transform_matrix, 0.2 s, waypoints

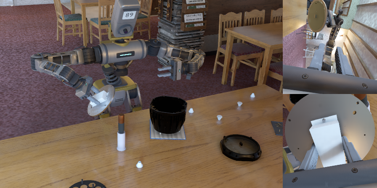R 417 -284 242, 7 69 -72, 77 -49 -40, 49. L 399 82 319, -1 -100 -1, -3 -1 100, 24. Base. Camera 1844 -751 991, -81 40 -44, 44 90 2
right matrix: 0.628 0.774 0.074 0.417 0.525 -0.492 0.695 -0.284 0.574 -0.398 -0.716 0.242; gripper: 0.049
left matrix: 0.999 -0.033 -0.006 0.399 -0.006 -0.009 -1.000 0.082 0.033 0.999 -0.009 0.319; gripper: 0.024
base: 0.000 0.000 0.000

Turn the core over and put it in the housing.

right matrix: 0.602 0.796 0.071 0.414 0.443 -0.406 0.799 -0.233 0.665 -0.450 -0.597 0.266; gripper: 0.039
left matrix: 0.999 -0.035 -0.002 0.399 -0.002 -0.004 -1.000 0.068 0.035 0.999 -0.004 0.319
